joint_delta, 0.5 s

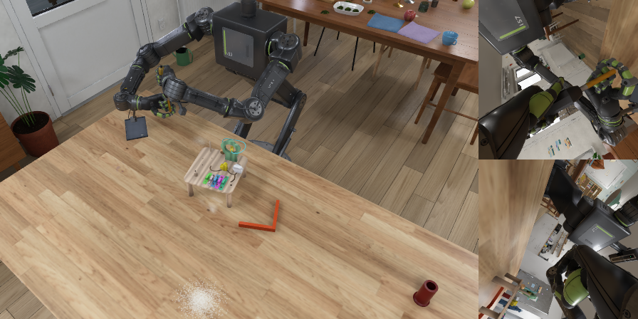R joints 58 38 -68 67 -29 95 -4, 450 -90 907, 9 99 -11, -100 9 1, 0, tips 18 40 106, 19 53 108, 7 44 69, -10 41 61, -22 40 55. L joints 66 6 -45 74 116 -80 -139, 463 -145 1058, 19 -94 -30, 98 18 7, 0, tips 65 -96 79, 21 -30 73, 5 -28 61, -11 -27 55, -27 -34 64. Torso joints 365. Base. Camera 1253 895 1890, -55 -43 -71, -60 80 -2

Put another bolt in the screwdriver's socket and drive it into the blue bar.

R519481498477501534508500t500501499i500498499m500500499r501500499l500500500 L502500499500500499503500t498500501i500500496m500498499r500499497l500500499 B500500500
